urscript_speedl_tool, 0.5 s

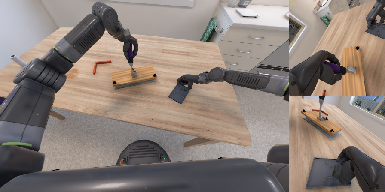R 241 522 389, -27 95 -15, -54 -2 84, 2, tips 17 35 106, 18 59 107, 6 43 74, -10 40 66, -22 39 60. L -77 351 493, -10 99 -3, -70 -9 -71, 23, tips 14 -25 124, 23 -63 125, 6 -63 124, -11 -43 56, -22 -42 51. Base. Head -3 53. Camera 556, 0 85 53, 100 0 0

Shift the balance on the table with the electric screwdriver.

speedl(in_tool([0.000, 0.000, 0.000, 0.00, 0.00, 0.00]), a=5) # right
rq_move(252) # right
set_thumb([0.000, 0.000, 0.000]) # right
set_index([0.000, 0.000, 0.000]) # right
set_middle([0.000, 0.000, 0.000]) # right
set_ring([0.000, 0.000, 0.000]) # right
set_little([0.000, 0.000, 0.000]) # right
speedl(in_tool([0.000, 0.000, 0.000, 0.00, 0.00, 0.00]), a=5) # left
rq_move(234) # left
set_thumb([0.003, 0.000, 0.001]) # left
set_index([0.000, 0.000, 0.000]) # left
set_middle([0.000, 0.000, 0.000]) # left
set_ring([0.000, 0.000, 0.000]) # left
set_little([0.000, 0.000, 0.000]) # left
set_base([0.000, 0.000, 0.000])
set_head([0.00, 0.00])
